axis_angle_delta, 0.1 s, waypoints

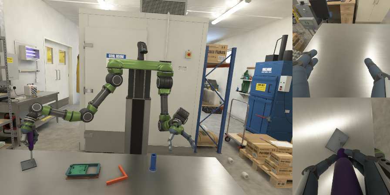R 458 -707 908, -4 1 -100, -98 18 4, 17, tips 0 -17 144, 12 16 146, -12 19 146. L 633 264 1013, 78 16 -60, 9 -99 -14, 118, tips 0 68 145, 12 -67 146, -12 -67 147. Base. Camera 1473 0 1433, -98 5 -17, 4 100 6

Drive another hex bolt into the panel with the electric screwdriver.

right position: 1.5 -0.5 0.0; rotation: 0.02 0.00 1.00 7.4; gripper: 0.3; thumb: 0.0 2.7 -1.4; index: 0.0 -2.1 -0.9; middle: 0.0 -2.4 -1.1
left position: 0.0 0.0 0.0; rotation: -0.72 0.00 -0.70 0.5; gripper: 11.8; thumb: 0.0 0.0 0.0; index: 0.0 0.2 0.0; middle: 0.0 0.2 0.0
base: 0.0 0.0 0.0
